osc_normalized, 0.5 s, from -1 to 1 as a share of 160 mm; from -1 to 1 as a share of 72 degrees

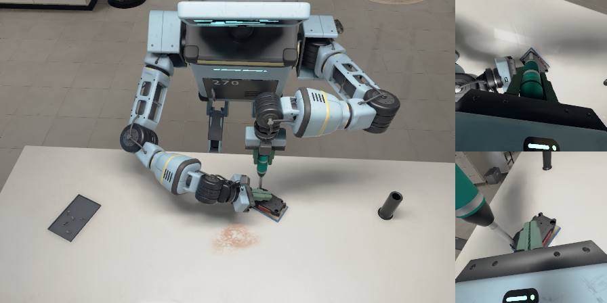R 481 101 61, -23 86 -46, 97 26 1, 1. L 439 80 194, 0 0 -100, 0 100 0, 32. Base. Camera 1127 16 1073, -63 -4 -78, -6 100 0

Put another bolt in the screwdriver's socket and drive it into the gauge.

[0.000, 0.000, 0.000, 0.000, 0.000, 0.000, 0.90, -0.004, -0.005, 0.108, 0.000, 0.000, 0.000, 1.00, 0.000, 0.000, 0.000]
